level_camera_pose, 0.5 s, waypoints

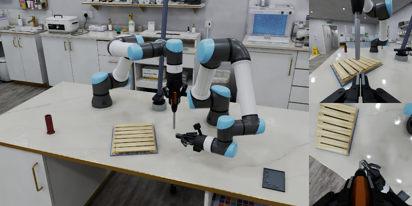R 90 605 1381, 1 100 -2, 95 0 31, 30. L 122 806 1366, -82 6 57, 57 0 82, 2. Camera 905, -1 41 91, 100 2 0
R522651595501600498595500531030 L530701591418506557557500582002

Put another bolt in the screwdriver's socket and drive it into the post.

R526653594501600498595500531021 L530701591418506557557500582000
